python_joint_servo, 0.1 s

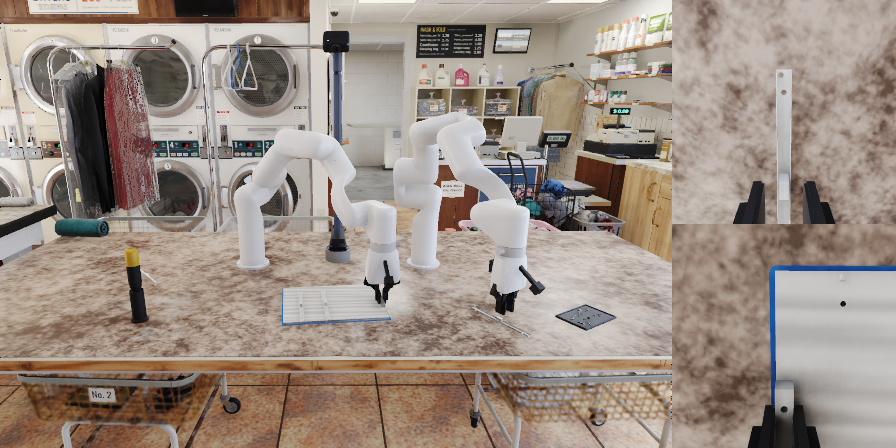R joints 73 39 -24 99 20 46 33, 417 134 34, 0 0 -100, 11 -99 0, 10. L joints 18 24 -36 121 22 41 -1, 539 472 61, 1 0 -100, 51 -86 0, 26. Camera 1715 -6 627, -96 0 -27, 0 100 0
right.servo_j([1.268, 0.682, -0.412, 1.726, 0.357, 0.810, 0.581])
right.gripper.move(0.010)
left.servo_j([0.319, 0.420, -0.625, 2.112, 0.376, 0.715, -0.013])
left.gripper.move(0.026)

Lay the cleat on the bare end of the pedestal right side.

right.gripper.move(0.022)
